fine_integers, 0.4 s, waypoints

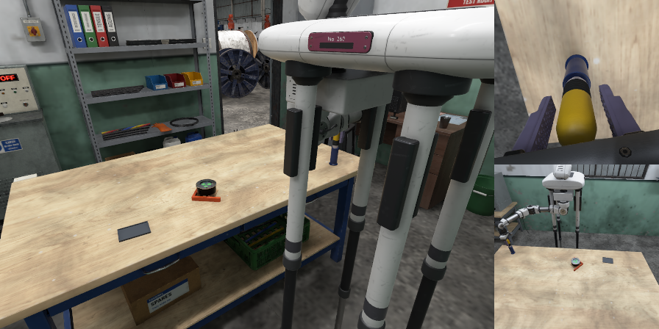R 564 -568 149, 0 1 -100, 99 11 0, 52. Base. Camera -361 636 678, 75 -50 -42, -56 -83 -2
56378,-56839,14909,-20900,-23363,-80,5173,0,0,0

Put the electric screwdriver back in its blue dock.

56395,-56833,21845,-20925,-23232,-60,6168,0,27,0
